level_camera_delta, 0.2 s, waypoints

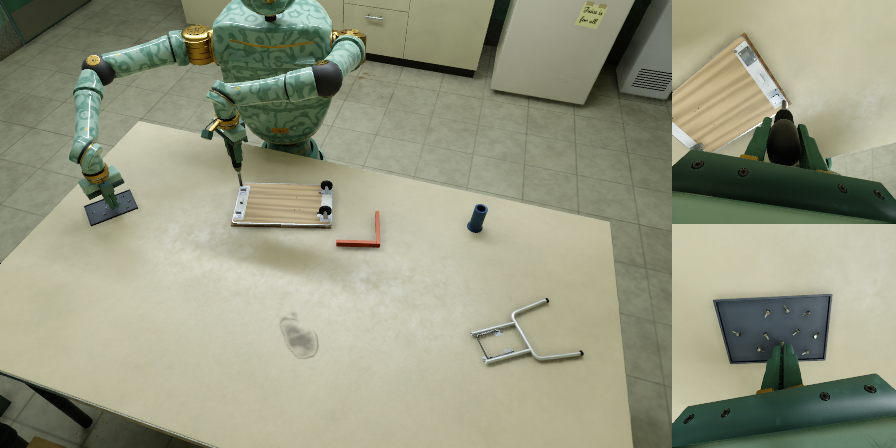R -699 1062 989, 0 100 -1, 74 0 67, 2. L -309 940 1085, 0 100 0, -68 0 74, 34. Base. Camera 1854, 0 76 65, 100 -1 0

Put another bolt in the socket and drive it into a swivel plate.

R512489500500489497503 L500504500500500500490
